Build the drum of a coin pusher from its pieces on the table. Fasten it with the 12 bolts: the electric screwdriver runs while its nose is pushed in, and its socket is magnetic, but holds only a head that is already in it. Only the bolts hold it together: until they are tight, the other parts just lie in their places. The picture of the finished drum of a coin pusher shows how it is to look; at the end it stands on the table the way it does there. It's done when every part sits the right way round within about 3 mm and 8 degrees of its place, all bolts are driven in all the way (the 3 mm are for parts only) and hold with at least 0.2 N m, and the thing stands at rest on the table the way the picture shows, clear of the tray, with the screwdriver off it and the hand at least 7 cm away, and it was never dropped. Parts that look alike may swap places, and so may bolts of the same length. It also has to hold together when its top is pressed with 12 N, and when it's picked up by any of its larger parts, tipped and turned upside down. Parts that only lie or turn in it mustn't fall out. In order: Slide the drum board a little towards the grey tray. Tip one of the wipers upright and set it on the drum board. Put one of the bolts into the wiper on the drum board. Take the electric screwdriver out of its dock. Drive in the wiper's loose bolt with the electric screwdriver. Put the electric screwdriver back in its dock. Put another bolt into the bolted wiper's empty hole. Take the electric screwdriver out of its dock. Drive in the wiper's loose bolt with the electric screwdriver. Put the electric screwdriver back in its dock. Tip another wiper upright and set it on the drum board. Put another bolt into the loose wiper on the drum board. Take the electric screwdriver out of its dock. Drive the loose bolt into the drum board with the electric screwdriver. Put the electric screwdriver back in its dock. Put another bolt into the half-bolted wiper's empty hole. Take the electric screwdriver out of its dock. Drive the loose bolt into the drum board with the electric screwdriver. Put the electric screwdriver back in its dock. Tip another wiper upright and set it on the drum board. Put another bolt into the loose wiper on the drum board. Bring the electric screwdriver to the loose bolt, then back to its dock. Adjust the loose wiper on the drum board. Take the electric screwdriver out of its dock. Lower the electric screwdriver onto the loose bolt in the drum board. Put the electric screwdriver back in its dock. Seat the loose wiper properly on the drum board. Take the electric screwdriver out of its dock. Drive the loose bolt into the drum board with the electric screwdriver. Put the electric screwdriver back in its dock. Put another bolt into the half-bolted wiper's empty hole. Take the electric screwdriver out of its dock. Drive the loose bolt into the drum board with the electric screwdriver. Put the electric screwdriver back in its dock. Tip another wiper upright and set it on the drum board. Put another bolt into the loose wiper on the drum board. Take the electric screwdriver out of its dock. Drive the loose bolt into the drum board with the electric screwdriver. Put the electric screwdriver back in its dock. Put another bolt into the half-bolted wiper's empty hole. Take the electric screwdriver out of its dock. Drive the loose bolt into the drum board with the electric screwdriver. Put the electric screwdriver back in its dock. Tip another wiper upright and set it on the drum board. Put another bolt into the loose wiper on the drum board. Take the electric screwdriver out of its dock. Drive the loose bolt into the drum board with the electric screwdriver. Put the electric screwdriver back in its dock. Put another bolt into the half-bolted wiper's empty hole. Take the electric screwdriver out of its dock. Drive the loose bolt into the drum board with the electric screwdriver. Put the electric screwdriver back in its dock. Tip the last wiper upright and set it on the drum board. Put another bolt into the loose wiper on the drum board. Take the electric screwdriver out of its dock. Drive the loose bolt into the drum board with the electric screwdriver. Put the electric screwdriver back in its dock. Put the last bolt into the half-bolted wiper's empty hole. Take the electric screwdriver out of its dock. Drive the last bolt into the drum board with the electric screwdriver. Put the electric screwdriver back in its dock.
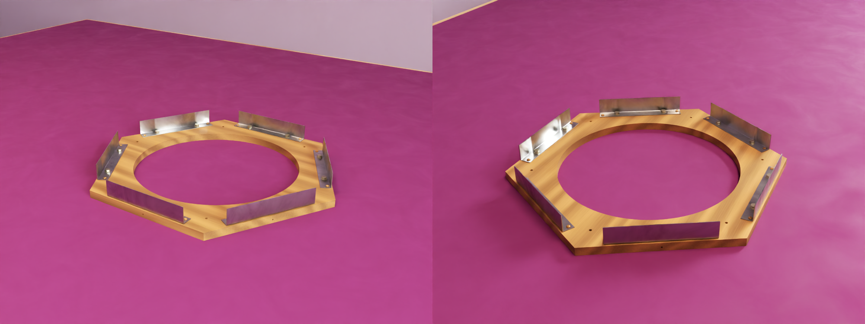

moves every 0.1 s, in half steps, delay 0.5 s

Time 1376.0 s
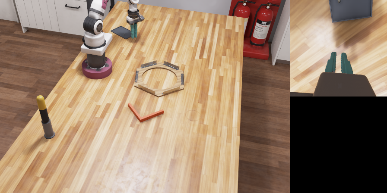C542 R486768693503600499575498566010

R462508542501466503500
R475510530
R485508517
hold
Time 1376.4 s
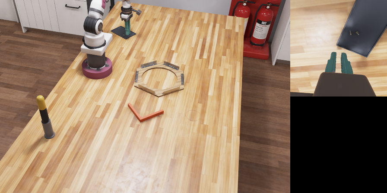C542 R477768704504600499538500593010

hold
R500500500500500500500
hold
hold
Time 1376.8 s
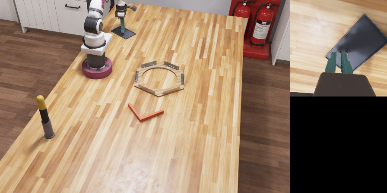C542 R469770712503600499513500599010

hold
hold
hold
hold
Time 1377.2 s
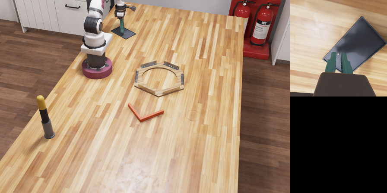C542 R468770713503600500513500599010

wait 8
R503500499
R510508498
R519516498
R526522497
R526524497
R517522497
R507518499
R500512500
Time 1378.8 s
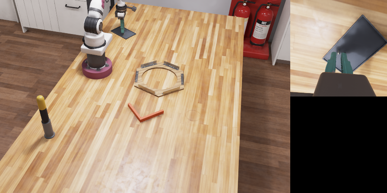C542 R470772713503600500513500599010

hold
hold
hold
hold
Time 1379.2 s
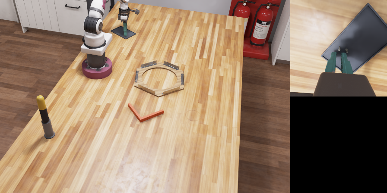C542 R474776713503600500513500599010

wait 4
R495500502
R490500502
R491502500
hold
R500500500
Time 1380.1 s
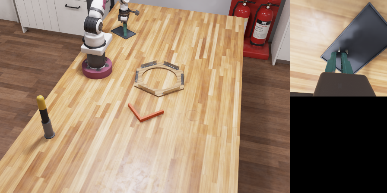C542 R473777713503600500513500599010

hold
hold
hold
hold
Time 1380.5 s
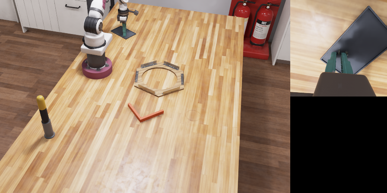C542 R472777713503600500513500599010

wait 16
R500500500500502500490
hold
R500500500500500500500
hold
hold
hold
hold
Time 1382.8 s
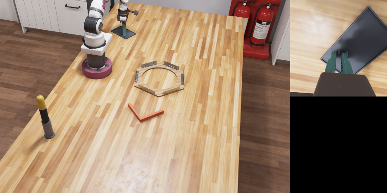C542 R472777713503600500513500599010

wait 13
R500498500
R501484498
R505466494500502500500
R518462475496518505500
R532466455490538511500
R537476449486556516500
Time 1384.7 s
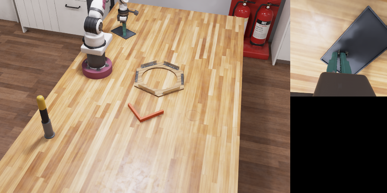C542 R472777713503600500513500599006

R537482451485568517500
R533488454483572518500
R531490457483574521500
R530494459483572521500
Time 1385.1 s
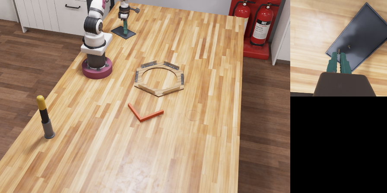C542 R475771709501600499522501598006

R530494459483572521500
R530494459483572521500
R530494459484572524500
R529494458484570524500
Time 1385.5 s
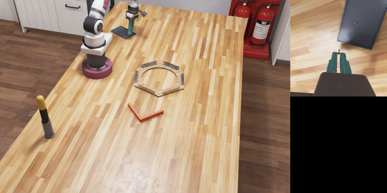C542 R482767699486599492563516576006

R530494459484570524500
R530496459484570524500
R530496459485570526500
R529496458487570527500
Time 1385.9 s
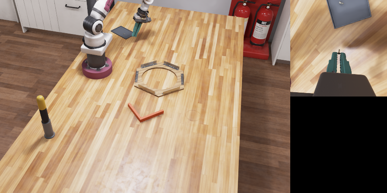C542 R490766690464593495589536527006

R530496459487570527500
R530496459489570528500
R530496459490568531500
R530496459492568531500
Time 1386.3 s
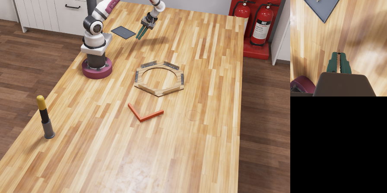C542 R496765681448585509582552477006

R530496459492568531500
R530498459494568532500
R530498459495568535500
R530498459496568536500
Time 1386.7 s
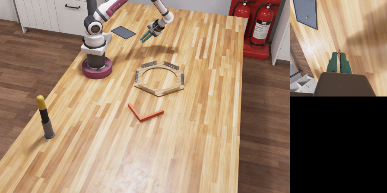C542 R502764672442575531548563439006

R531496457499566535500
R531496457501566536500
R530498459503566537500
R530498459505566536500
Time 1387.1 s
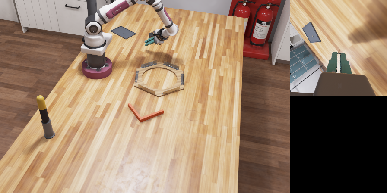C542 R508764663447563556497565424006

R531498457507566537500
R531498457509566537500
R531498457512566536500
R531500457515566534500
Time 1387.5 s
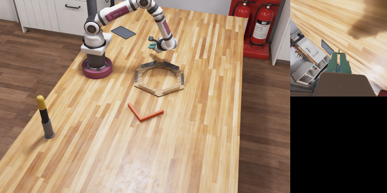C542 R514763654465551578447558438006

R533500458518566533500
R533500458520566534500
R534500456522566533500
R537502454525566532500
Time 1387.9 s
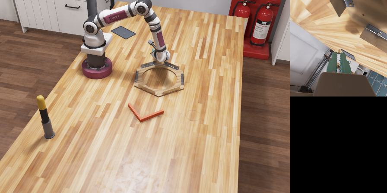C542 R520762646494540592412542476006

R540506448525562527500
R536524457518544517500
R531540472509522509500
R520544490
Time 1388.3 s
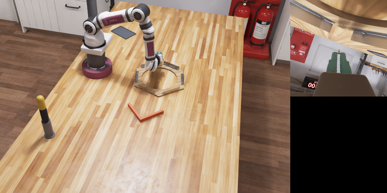C542 R525762639525530592404522519006

R511536501
R505522504
hold
hold
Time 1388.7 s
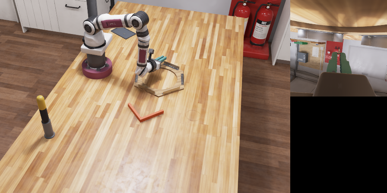C542 R534766629554523581416501555006

hold
hold
hold
hold
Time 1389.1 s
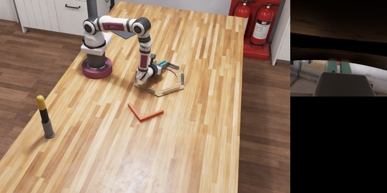C542 R535771630554524581417501555006

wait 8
R503502499
R505504498
hold
hold
R500502500
hold
R500504500
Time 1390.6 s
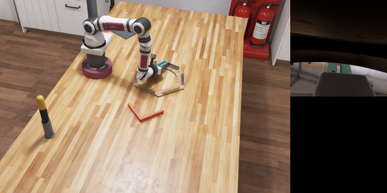C542 R536772629554524581417501555006

hold
R500504500
hold
R501504498
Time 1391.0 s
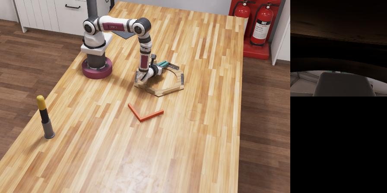C542 R536772629554524581417501555006

R499504497
R498504499
R498504499
hold
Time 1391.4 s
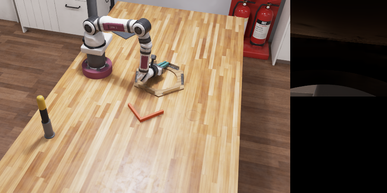C542 R536773629554524581417501555006

R500502500
hold
hold
hold
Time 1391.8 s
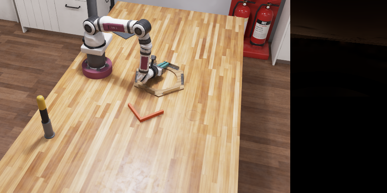C542 R536774629554523581417501555006

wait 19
R502502501
hold
R501502503
hold
hold
hold
hold
hold
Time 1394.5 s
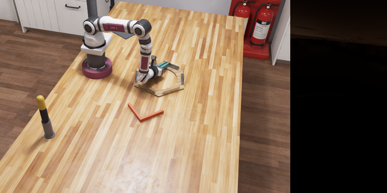C542 R536774629554524581417501555006

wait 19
R500500500
hold
hold
hold
hold
hold
hold
hold
hold
R500500500500500500515
R500500500500500500505
hold
hold
hold
hold
R499498497
R496492494
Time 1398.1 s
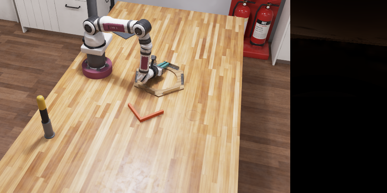C542 R536774629554524581417501555015

R492482489500500500511
R493470488
R493466488
R494468493
R495476496
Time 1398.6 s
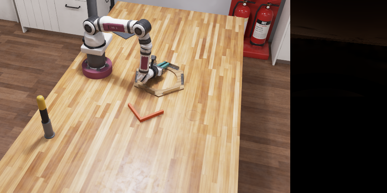C542 R536773629554524581417501555011

hold
hold
R500500500
hold
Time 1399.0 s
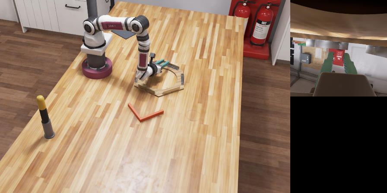C542 R534767627554524581417501555022

hold
hold
hold
hold
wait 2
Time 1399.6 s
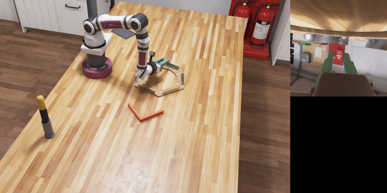C542 R534765626554524581417501555022

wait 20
R501498498
R499494484
R494490466
R480484444496498498500
R464482426492498498500
R449482416486496496500
R441482415482494496534
R435482414478494496500
R432484415475494497500
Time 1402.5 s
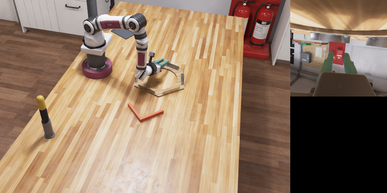C542 R532763620554524581416501555022

R430484418473494496500
R429484422472494498500
R428484424471494500500
R426484423470494503500
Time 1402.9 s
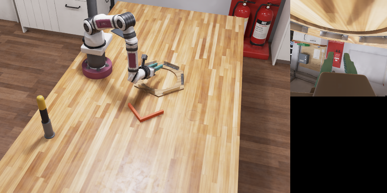C542 R520760602553532579415510552034

R424484422469496505500
R423484424466496506500
R422486426466498506500
R421486429467498509500
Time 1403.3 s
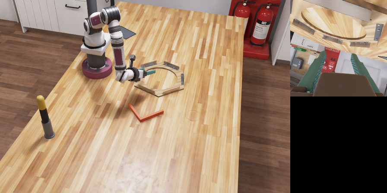C542 R506756585551546573414522547056

R419486428466500511500
R417486428465500512500
R416486429465500514500
R416486429465502517500
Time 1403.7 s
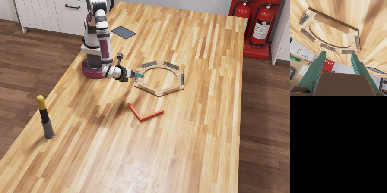C542 R492753571549561563413528540056

R416486429465502517500
R416486429466502520500
R415484431466504521500
R414484433465504523500
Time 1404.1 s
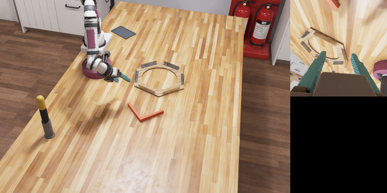C542 R475750557545577546411531534056

R412484434467504524500
R411484436468506525500
R408484437467506527500
R407486439469508528500
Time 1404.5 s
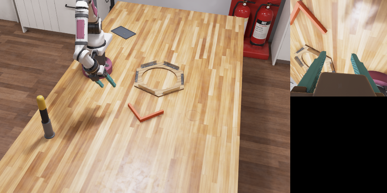C542 R455747541534591522408528529056

R408486441471508528500
R407486443470506530500
R405486444473506529500
R402486449476506526500
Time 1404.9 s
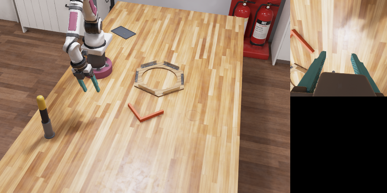C542 R437743528519598500406519527056

R401490457483506521500
R403496461491504514500
R425512444497502507500
R451528426
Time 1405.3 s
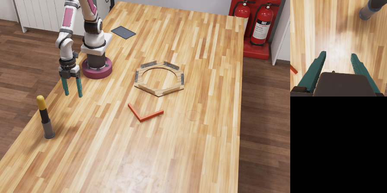C542 R418740516501598480405507529056

R473528425
R481516438
R487506456
R493504472
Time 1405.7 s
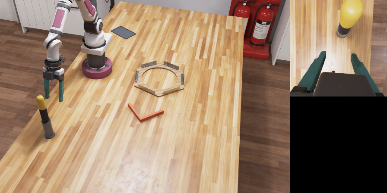C542 R401739509491596473405500531056

R497502483
R500500491
hold
R501500498
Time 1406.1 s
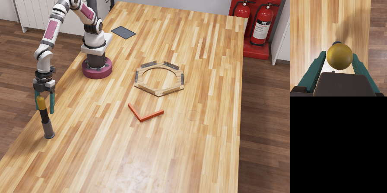C542 R395744494490596474405499532056

hold
R500500500498500499460
R500500500498500499460
R500500500500500500460
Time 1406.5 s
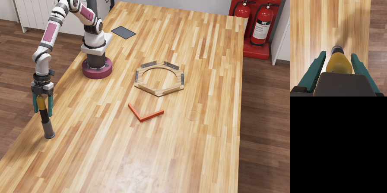C542 R394744492490596473405499532056

R500500500500500500463
hold
hold
hold
hold
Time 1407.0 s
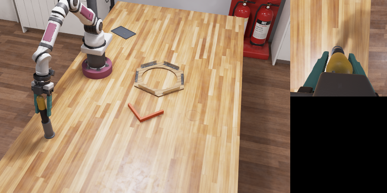C542 R394744492490596472405500532031

hold
hold
hold
hold
hold
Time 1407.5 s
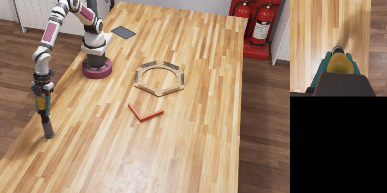C542 R395744492491596472405500532031

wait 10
R500484500
R500464500
R500436500
R500420500
R500422500
R500432500
R503446499
R505458498
R518474504
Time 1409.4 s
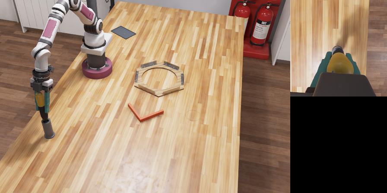C542 R394735492490596472405500532031

R532488511499498502500
R547496522502492501500
R558498532503484499500
R574500544503472499500
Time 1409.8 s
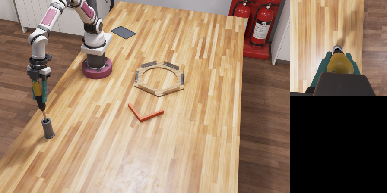C542 R395723492490596472405500532031

R589502555503460499500
R594504562503452499500
R593506566505448498500
R594504569505446498500
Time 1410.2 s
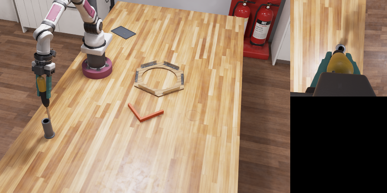C542 R402720495491596472404499528031

R594504569505444498500
R593506570503444499500
R589508573503446499500
R589506573504446497500
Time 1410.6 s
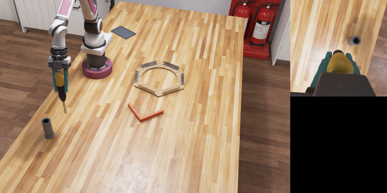C542 R420721506498596471400498500031

R589506573505446498500
R588508575503446499500
R588508577503446499500
R585506578504446497500
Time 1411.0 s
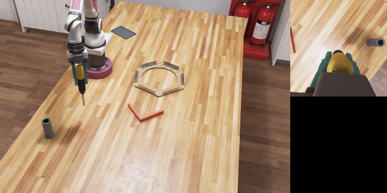C542 R439723520508596475407498462031

R585504578504446497500
R584504580502446496500
R583504581502446496500
R582506583504446497500
